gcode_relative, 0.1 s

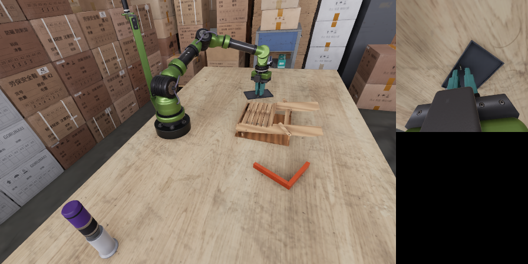R 538 42 27, 3 1 -100, -38 93 0, 15. Camera -134 -724 504, 27 76 -60, 91 -40 -10

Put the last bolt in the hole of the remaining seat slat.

G91 G1 X0.0 Y0.0 Z0.0 A0.0 B0.0 C0.0 S11.0
